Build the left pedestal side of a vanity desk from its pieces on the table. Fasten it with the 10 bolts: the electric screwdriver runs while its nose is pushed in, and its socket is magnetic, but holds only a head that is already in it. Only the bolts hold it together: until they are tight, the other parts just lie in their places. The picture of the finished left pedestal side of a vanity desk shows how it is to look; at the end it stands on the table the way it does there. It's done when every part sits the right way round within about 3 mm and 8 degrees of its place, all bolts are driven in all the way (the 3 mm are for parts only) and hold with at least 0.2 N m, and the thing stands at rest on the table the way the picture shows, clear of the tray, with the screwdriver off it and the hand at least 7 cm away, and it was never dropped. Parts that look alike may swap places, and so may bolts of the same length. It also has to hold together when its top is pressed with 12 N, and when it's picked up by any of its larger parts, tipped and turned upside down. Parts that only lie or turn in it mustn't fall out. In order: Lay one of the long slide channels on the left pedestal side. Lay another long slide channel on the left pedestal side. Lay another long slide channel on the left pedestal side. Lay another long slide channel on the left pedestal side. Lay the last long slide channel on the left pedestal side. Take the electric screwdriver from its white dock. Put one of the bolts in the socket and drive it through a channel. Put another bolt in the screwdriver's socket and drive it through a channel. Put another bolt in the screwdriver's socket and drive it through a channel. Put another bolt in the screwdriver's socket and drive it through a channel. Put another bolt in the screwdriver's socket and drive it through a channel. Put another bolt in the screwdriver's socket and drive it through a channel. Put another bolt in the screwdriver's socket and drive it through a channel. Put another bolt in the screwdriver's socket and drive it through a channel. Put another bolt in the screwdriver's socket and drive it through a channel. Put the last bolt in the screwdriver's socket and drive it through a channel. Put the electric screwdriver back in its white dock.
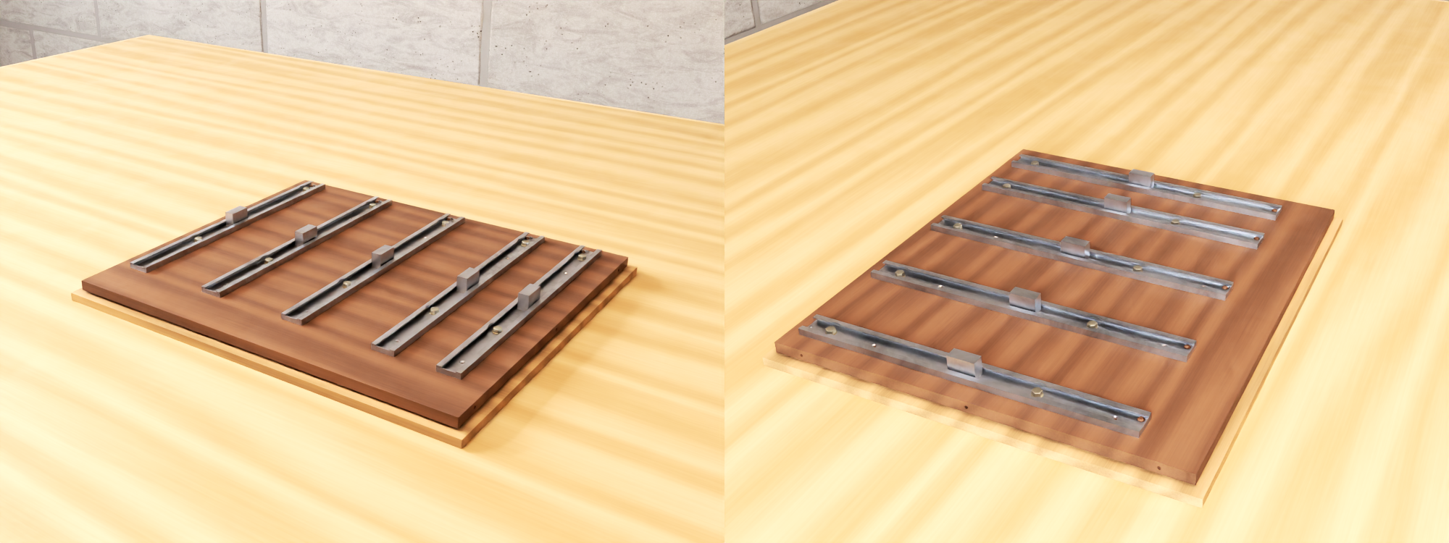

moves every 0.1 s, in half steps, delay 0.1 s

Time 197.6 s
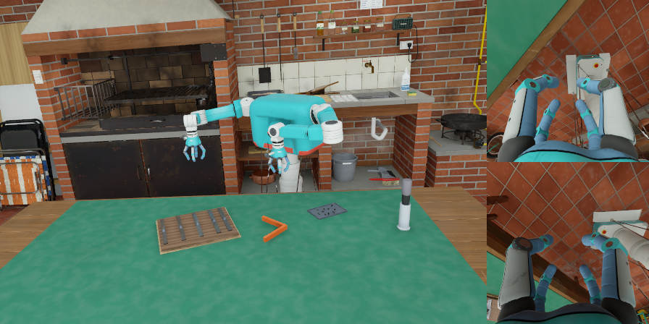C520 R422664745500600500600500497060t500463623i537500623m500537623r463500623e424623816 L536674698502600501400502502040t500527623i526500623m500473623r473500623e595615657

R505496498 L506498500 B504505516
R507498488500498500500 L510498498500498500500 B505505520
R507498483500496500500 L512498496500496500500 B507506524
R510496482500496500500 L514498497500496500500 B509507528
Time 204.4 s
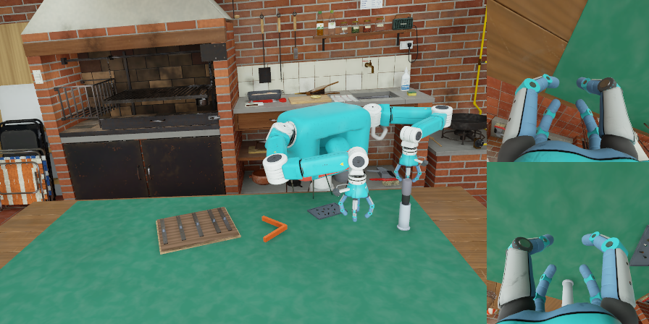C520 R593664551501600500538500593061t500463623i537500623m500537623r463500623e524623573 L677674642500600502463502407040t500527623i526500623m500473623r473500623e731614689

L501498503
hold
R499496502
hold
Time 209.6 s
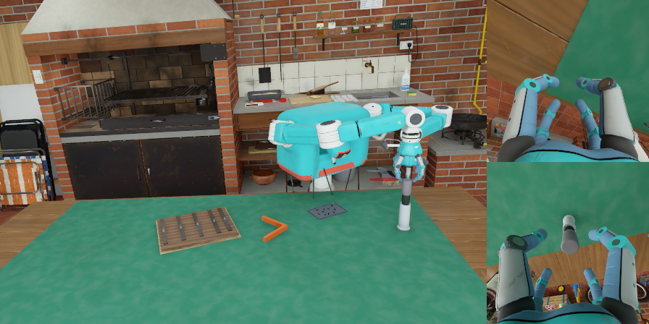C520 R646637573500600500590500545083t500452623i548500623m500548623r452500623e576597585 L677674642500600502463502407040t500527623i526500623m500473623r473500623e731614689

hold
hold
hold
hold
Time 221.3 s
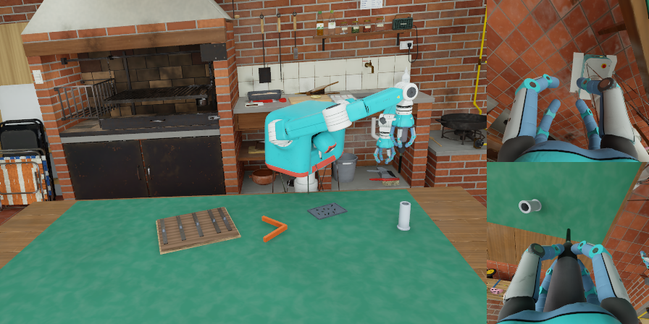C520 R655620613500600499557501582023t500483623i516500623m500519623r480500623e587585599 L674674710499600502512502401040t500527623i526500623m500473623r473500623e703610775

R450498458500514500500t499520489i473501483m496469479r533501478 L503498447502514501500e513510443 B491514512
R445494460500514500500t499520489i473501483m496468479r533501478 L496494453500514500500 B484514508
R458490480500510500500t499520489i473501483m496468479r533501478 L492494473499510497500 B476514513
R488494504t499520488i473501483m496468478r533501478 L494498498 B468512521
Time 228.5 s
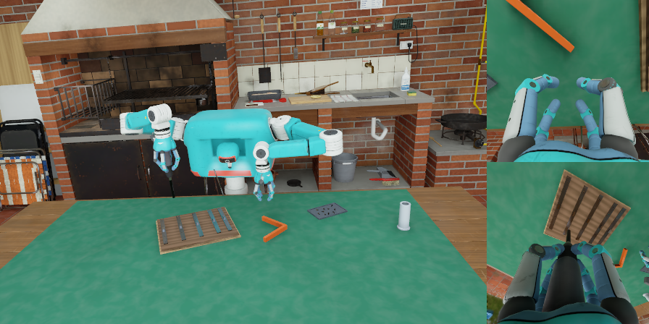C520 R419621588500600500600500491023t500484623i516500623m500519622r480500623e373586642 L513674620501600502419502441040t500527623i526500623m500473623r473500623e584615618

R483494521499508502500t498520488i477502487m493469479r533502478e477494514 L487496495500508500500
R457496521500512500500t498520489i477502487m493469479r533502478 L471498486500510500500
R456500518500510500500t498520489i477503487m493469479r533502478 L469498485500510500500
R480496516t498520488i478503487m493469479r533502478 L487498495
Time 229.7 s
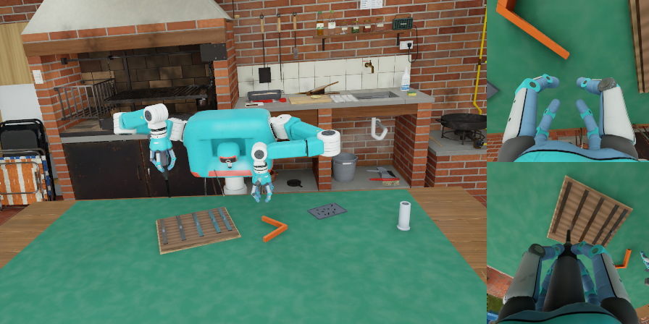C520 R415621590499600500599500487023t500484623i516500623m500519622r480500623e367585642 L510674619501600502417502444040t500527623i526500623m500473623r473500623e582616619

Rt498520488i478503487m493469479r533502477
Rt498520488i478503487m493469479r533502478 L501496503
Rt498520488i478503487m492469479r533502478
R501496503t498520488i478503487m492469479r533502478
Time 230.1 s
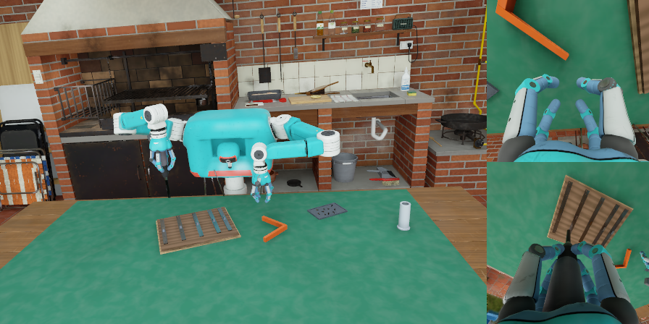C520 R415621590500600500599500487023t500484623i516500623m500519622r480500623e367585641 L510674618501600502417502444040t500527623i526500623m500473623r473500623e582616619

Rt498520488i478503487m492469479r533502478
Rt498520488i478503487m492469479r533502478
Rt498519488i478503487m492469479r533502478
Rt498519489i478503488m492469479r533502478
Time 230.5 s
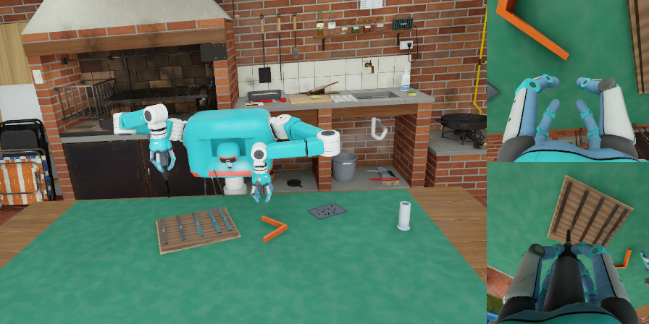C520 R415621590500600500599500487023t500484623i516500623m500519622r480500623e367585641 L510674618501600502417502444040t500527623i526500623m500473623r473500623e582616619

Rt498519489i478503488m492469479r533502478
Rt498519489i478503488m492469479r533502478
Rt498519489i478503488m492469479r533502478
Rt498519489i478503488m492469479r533502478
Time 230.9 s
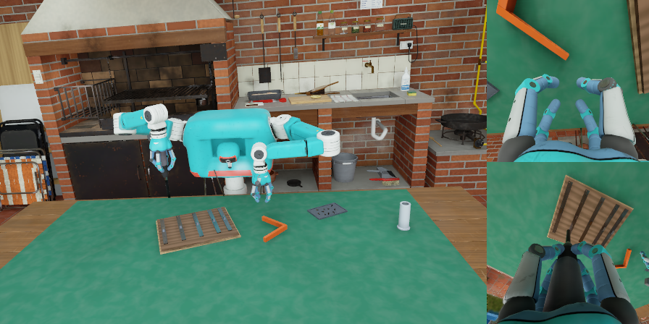C520 R415621590500600500599500487023t500484623i516500623m500519622r480500623e367585641 L510674618501600502417502444040t500527623i526500623m500473623r473500623e582616619

Rt498519489i478503488m492469479r533503478
Rt498519489i478503488m492469479r533503478
Rt498519489i479503488m492469479r533503478
Rt498519489i479503488m492469479r533503478
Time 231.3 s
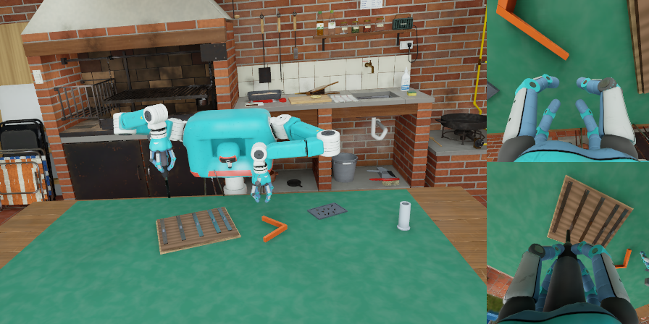C520 R415621590500600500599500487023t500484623i516500623m500519622r480500623e367585641 L510674618501600502417502444040t500527623i526500623m500473623r473500623e582616619

Rt498519489i479503488m492469479r533503478
Rt498519489i479503488m492469479r533503478
Rt498519489i479503488m492469479r533503478
Rt498519489i479503488m492469479r533503478
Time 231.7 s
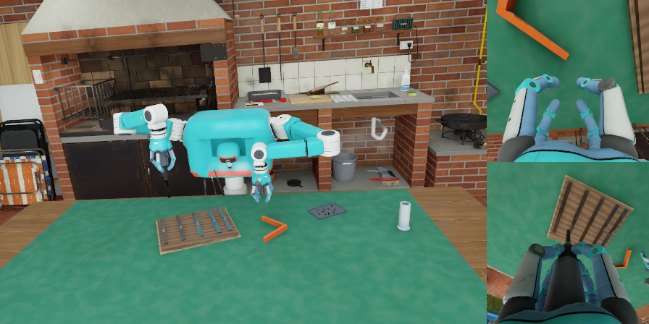C520 R415621590500600500599500487023t500484623i516500623m500519622r480500623e367585641 L510674618501600502417502444040t500527623i526500623m500473623r473500623e582616619

Rt498519489i479503488m492469479r533503478
Rt498519489i479503488m492469479r533503478
Rt498519489i479503488m492469479r533503478
Rt498519489i479503488m492469479r533503478
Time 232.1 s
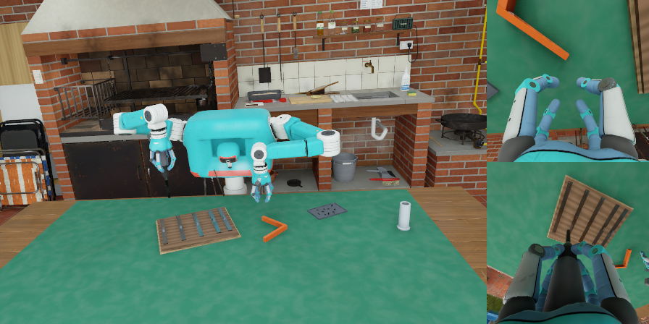C520 R415621590500600500599500487023t500484623i516500623m500519622r480500623e367585641 L510674618501600502417502444040t500527623i526500623m500473623r473500623e582616619

Rt498519489i479503488m492469479r533503478
Rt498519489i479503488m492469479r533503478
Rt498519489i479503488m492469479r533503478
Rt498519489i479503488m492469479r533503478
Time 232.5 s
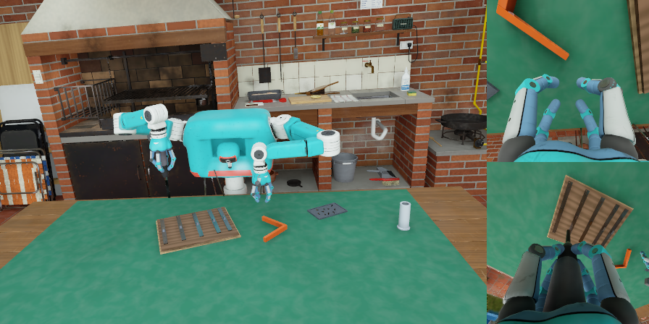C520 R415621590500600500599500487023t500484623i516500623m500519622r480500623e367585641 L510674618501600502417502444040t500527623i526500623m500473623r473500623e582616619

Rt498519489i479503488m492469479r533503478
Rt498519489i479503488m491469479r533503478
Rt498519489i479503488m491469479r533503478
Rt498519489i479503488m491469479r533503478
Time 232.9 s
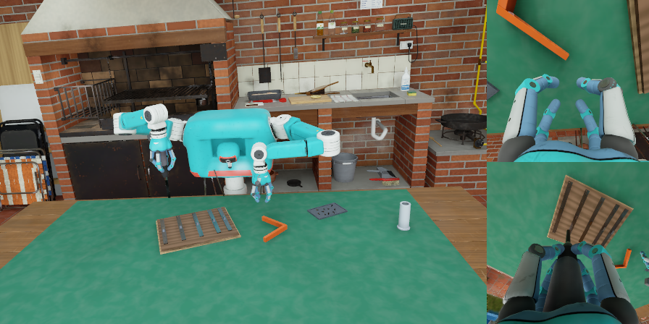C520 R415621590500600500599500487023t500484623i516500623m500519622r480500623e367585641 L510674618501600502417502444040t500527623i526500623m500473623r473500623e582616619

Rt498519489i479503488m491469479r533503478
Rt498519489i479503488m491469479r533503478
Rt498519489i479503488m491469479r533503478
Rt498519489i479503488m491469479r533503478
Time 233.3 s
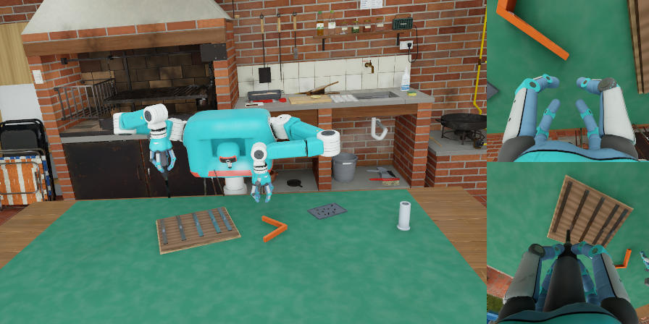C520 R415621590500600500599500487023t500484623i516500623m500519622r480500623e367585641 L510674618501600502417502444040t500527623i526500623m500473623r473500623e582616619

Rt498519489i479503488m491469479r533503478
Rt498519489i479503488m491469479r533503478
Rt498519489i479503488m491469479r533503478
Rt498519489i479503488m491469479r533503478
Rt498519489i479503488m491469479r533503478
Rt498519489i479504488m491469479r533503478
Rt498519489i479504488m491469479r533503478
Rt498519489i479504488m491469479r533503478
Rt498519489i479504488m491469479r533503478 L514496497t500509500i509500500m500491500r491500500
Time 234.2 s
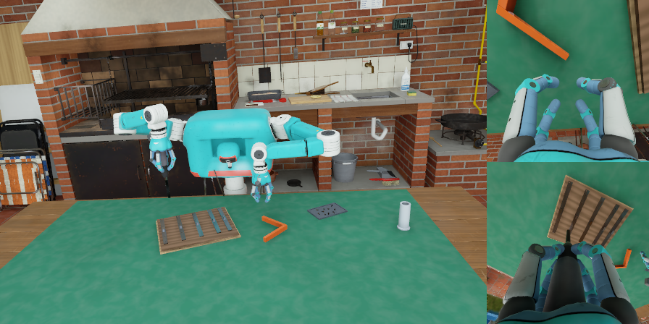C520 R415621590500600500599500487023t500484623i516500623m500519622r480500623e367585641 L510674618501600502417502444040t500527623i526500623m500473623r473500623e582616619

Rt498519489i479504488m491469479r533503478 L537494489t500518500i518500500m500482500r483500500
Rt498519489i479504488m491469479r533503478 L562492482t500521500i521500500m500479500r479500500
Rt498519489i479504487m491469479r533503478 L581490473r485500500
Rt498519489i479504487m491469479r533503478 L593488469t500507500
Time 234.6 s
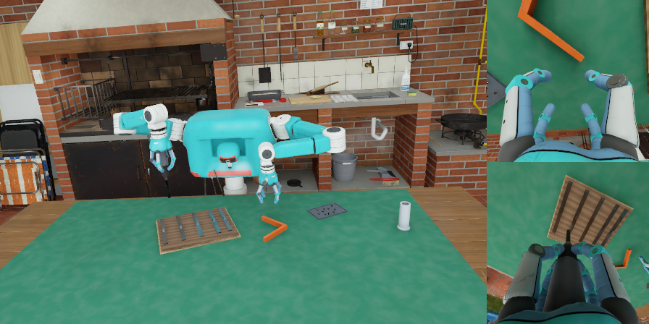C520 R415621590500600500599500487023t500484623i516500623m500519622r480500623e367585641 L518673615501600502417502444068t500542623i540500623m500460623r460500623e589614623

Rt498519489i479504488m491469479r533503478 L597484469
Rt498519489i479504488m491469479r533503478 L597482475
Rt498519489i479504488m491469479r533503478 L599482481497500501500
Rt498519489i479504488m491469479r533503478 L599484496
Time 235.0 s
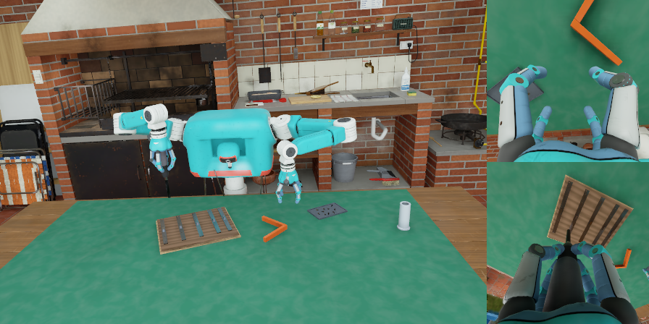C520 R415621590500600500599500487023t500484623i516500623m500519622r480500623e367585641 L541670608501600502417502444083t500549623i548500623m500452623r452500623e604609637

Rt498519489i479504488m491469479r533503478 L598488515
Rt498519489i479504488m491469479r533503478 L594490535
Rt498519489i479504488m491469479r533503478 L590488548
Rt498519489i479504488m491469479r533503478 L589486552
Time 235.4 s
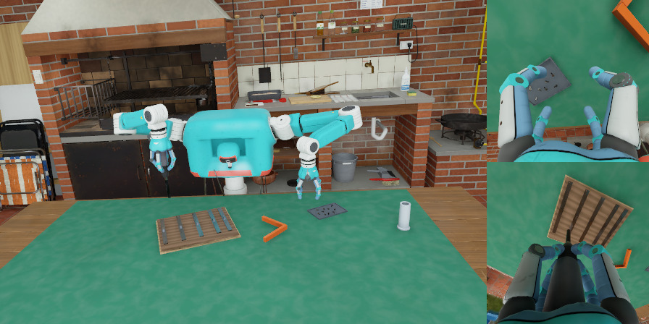C520 R415621590500600500599500487023t500484623i516500623m500519622r480500623e367586641 L562668612500600501417501444084t500549623i548500623m500452623r452500623e614600656

Rt498519489i479504488m491469479r533503478 L581484549
Rt498519489i479504488m491469479r533503478 L568484539
Rt498519489i479504488m491469479r533503478 L549488529
Rt498519489i479504488m491469479r533503478 L527494518
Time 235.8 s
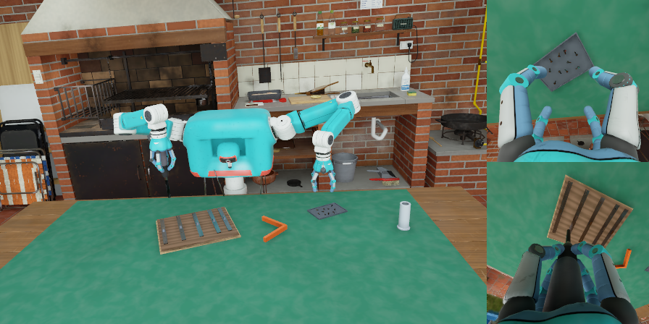C520 R415621590500600500599500487023t500484623i516500623m500519622r480500623e367586641 L578666621500600501417500444084t500549623i548500623m500452623r452500623e617588676

Rt498519489i479504488m491469479r533503478 L512496507
Rt498519489i479504488m491469479r533503478
Rt498519489i479504488m491469479r533503478
Rt498519489i479504488m491469479r533503478
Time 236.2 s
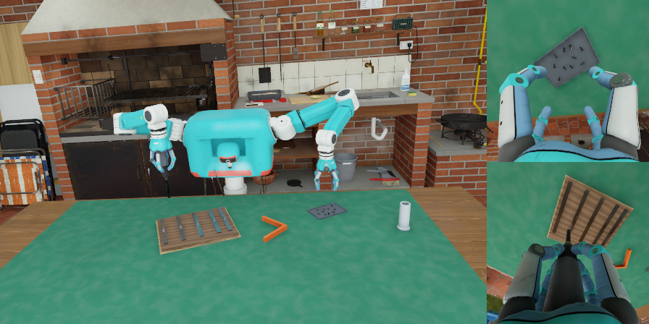C520 R415621590500600500599500487023t500484623i516500623m500519622r480500623e367586641 L580666623500600501417501444084t500549623i548500623m500452623r452500623e617586680

Rt498519489i479504488m491469479r533503478
Rt498519489i479504488m491469479r533503478
Rt498519489i479504488m491469479r533503478 Lt500502501i505500501m500498501r495500500
Rt498519489i479504488m491469479r533504478 Lt500509502i518500500m500491502r482500500
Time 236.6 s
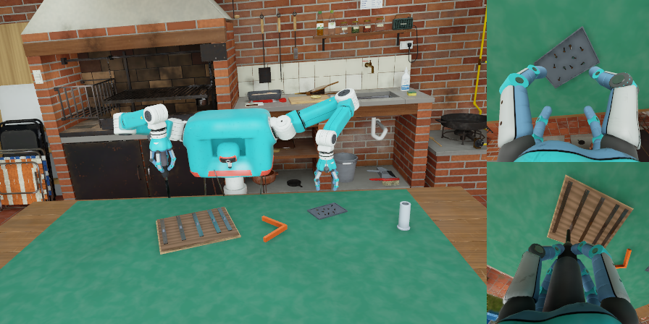C520 R415621590500600500599500487023t500484623i516500623m500519622r480500623e367586641 L580666623500600501417501444084t500549623i548500623m500452623r452500623e617586680

Rt498519489i479504488m491469479r533504478 Lt500517501i528500497m500483501r469500496
Rt498519489i479504488m491469479r533504478 Lt500519500i538500488m500480500r466500492
Rt498519489i479504488m491469479r533504478 Li532500486m500484498r473500490
Rt498519489i479504488m491469479r533504478 Lt500508498i520500489r483500491
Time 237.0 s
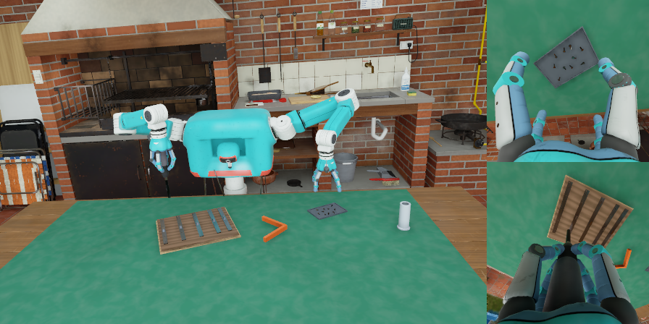C520 R415621590500600500599500487023t500484623i516500623m500519622r480500623e367586641 L580666623500600501417501444121t500567624i581500619m500433625r420500619e617586680

Rt498519489i479504488m491469479r533504478 Lt500504499i510500493r489500492
Rt498519489i479504488m491469479r533504478
Rt498519489i479504488m491469479r533504478 Li502500498
Rt498519489i479504488m491469479r533504478 Lr497500497
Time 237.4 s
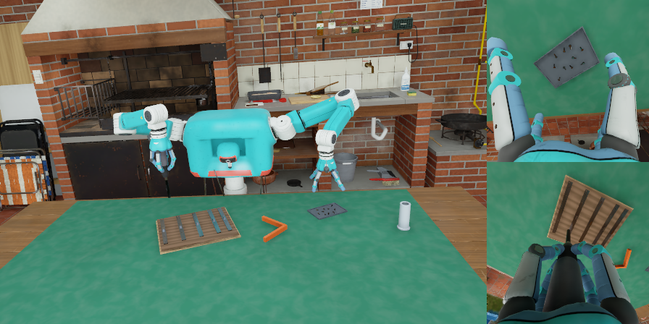C520 R415621590500600500599500487023t500484623i516500623m500519622r480500623e367586641 L580666623500600501417501444126t500573623i595500609m500428623r407500612e617586680

Rt498519489i479504488m491469479r533504478
Rt498519489i479504488m491469479r533504478 Li502500498r497500497
Rt498519489i479504488m491469479r533504478
Rt498519489i479504488m491469479r533504478
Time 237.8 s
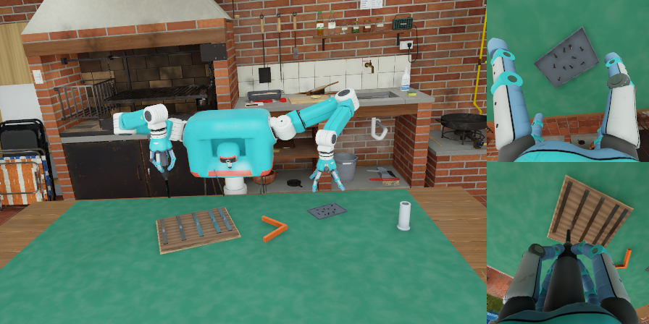C520 R415621590500600500599500487023t500484623i516500623m500519622r480500623e367586641 L580666623500600501417501444126t500573623i594500610m500428623r408500612e617586680

Rt498519489i479504488m491469479r533504478
Rt498519489i479504488m491469479r533504478
Rt498519489i479504488m491469479r533504478
Rt498519489i479504488m491469479r533504478
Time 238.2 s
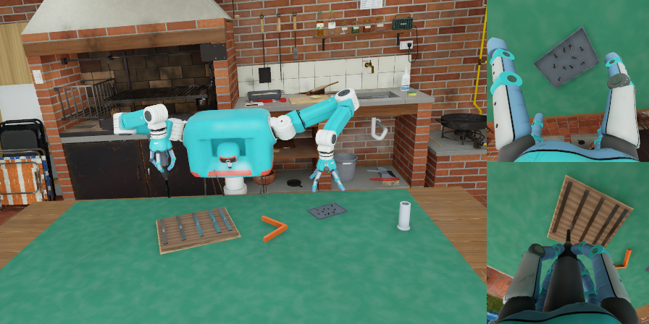C520 R415621590500600500599500487023t500484623i516500623m500519622r480500623e367586641 L580666623500600501417501444126t500573623i595500610m500428623r408500612e617586680

Rt498519489i479504488m491469479r533504478
Rt498519489i479504488m491469479r533504478
Rt498519489i479504488m491469479r533504478
Rt498519489i479505488m491469479r533504478
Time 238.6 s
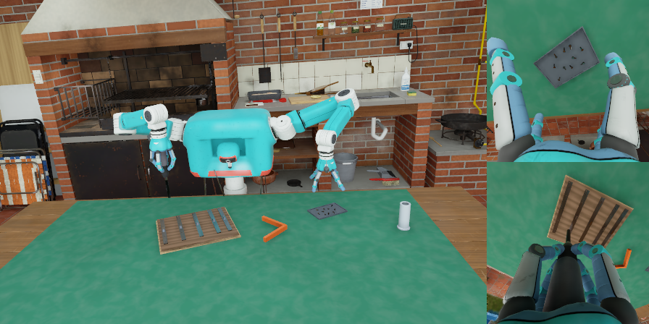C520 R415621590500600500599500487023t500484623i516500623m500519622r480500623e367586641 L580666623500600501417501444126t500573623i595500610m500428623r408500612e617586680

Rt498519489i479505488m491469479r533504478
Rt498519489i479505488m491469479r533504478
Rt498519489i479505488m491469479r533504478
Rt498519489i479505488m491469479r533504478
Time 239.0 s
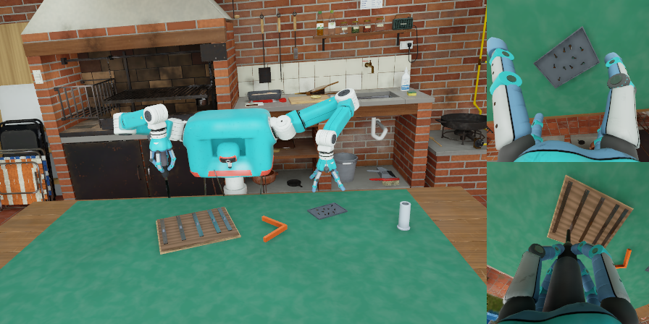C520 R415621590500600500599500487023t500484623i516500623m500519622r480500623e367586641 L580666623500600501417501444126t500573623i595500609m500428623r408500612e617586680

Rt498519489i479505488m491469479r533504478
Rt498519489i479505488m491469479r533504478
Rt498519489i479505488m491469479r533504478
Rt498519489i479505488m491469479r533504478
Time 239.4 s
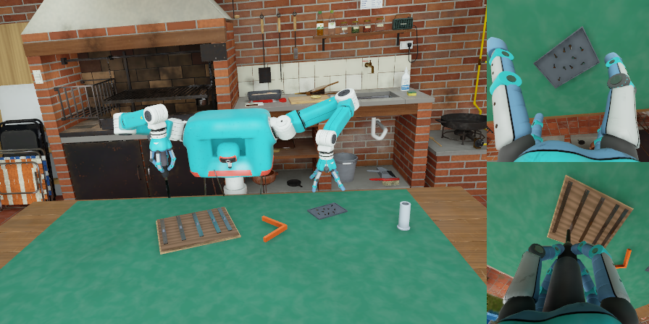C520 R415621590500600500599500487023t500484623i516500623m500519622r480500623e367586641 L580666623500600501417501444126t500573623i595500609m500428623r408500612e617586680

Rt498519489i479505488m491469479r533504478
Rt498519489i479505488m491469479r533504478
Rt498519489i479505488m491469479r533504478
Rt498519489i479505488m491469479r533504478
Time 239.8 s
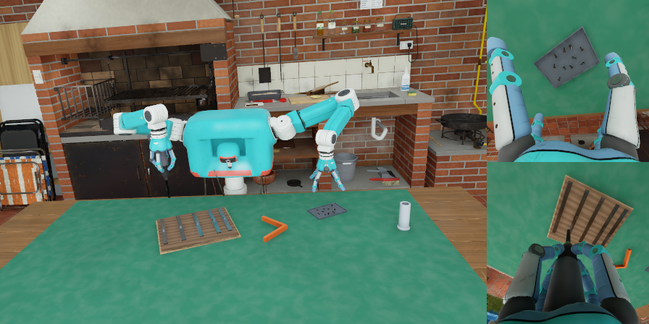C520 R415621590500600500599500487023t500484623i516500623m500519622r480500623e367586641 L580666623500600501417501444126t500573623i595500609m500428623r408500612e617586680

Rt498519489i479505488m491469479r533504478
Rt498519489i479505488m491469479r533504478
Rt498519489i479505488m491469479r533504478
Rt498519489i479505488m491469479r533504478
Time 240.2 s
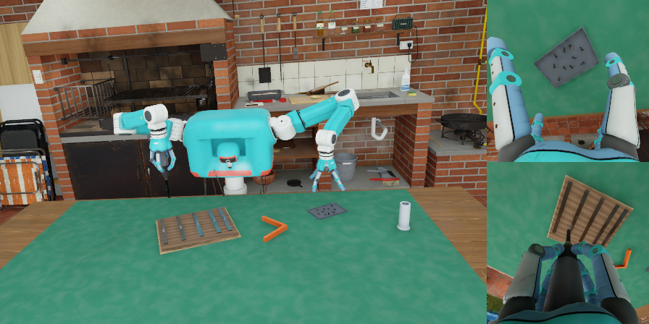C520 R415621590500600500599500487023t500484623i516500623m500519622r480500623e367586641 L580666623500600501417501444126t500573623i596500609m500428623r408500612e617586680

Rt498519489i479505488m491469479r533504478
Rt498518489i479505488m491469479r533504478
Rt498518489i479505488m491469479r533504478
Rt498518489i479505488m491469479r533504478
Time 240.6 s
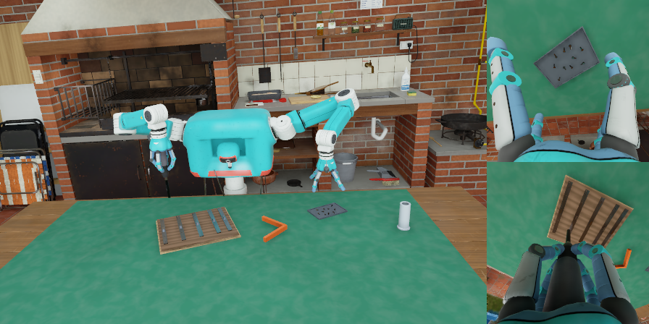C520 R415621590500600500599500487023t500484623i516500623m500519622r480500623e367586641 L580666623500600501417501444126t500573623i596500609m500428623r408500612e617586680

Rt498519489i479505487m491469479r533504478
Rt498519489i479505487m491469479r533504478
Rt498518489i479505487m491469479r533504478 Li501500499
Rt498518489i479505488m491469479r533504478
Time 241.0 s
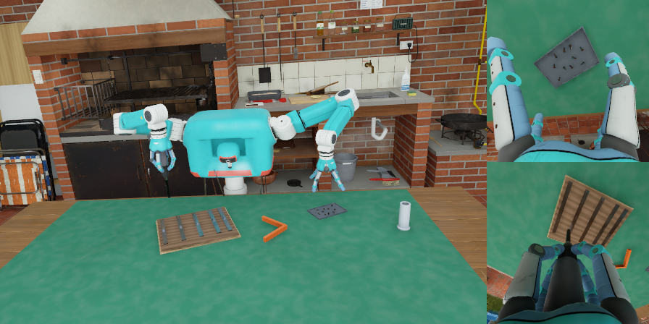C520 R415621590500600500599500487023t500484623i516500623m500519622r480500623e367586641 L580666623500600501417501444126t500573623i596500609m500428623r407500612e617586680

Rt498518489i479505488m491469479r533504478
Rt498518489i479505488m491469479r533504478
Rt498518489i479505488m491469479r533504478
Rt498518489i479505488m491469479r533504478
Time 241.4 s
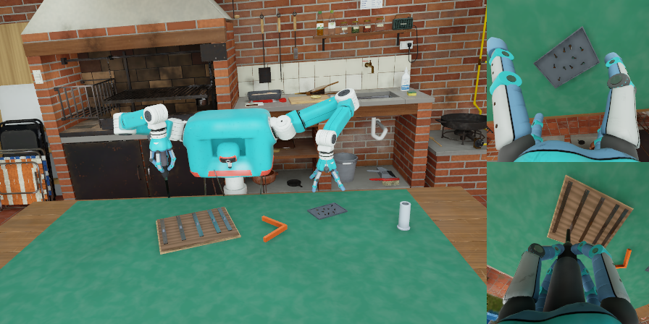C520 R415621590500600500599500487023t500484623i516500623m500519622r480500623e367586641 L580666623500600501417501444126t500573623i595500609m500428623r407500612e617586680

Rt498518490i479505488m491469480r533504479
Rt498518490i479505488m491469479r533504478
Rt498518490i479505488m491469479r533504478
Rt498518490i479505488m491469479r533504478
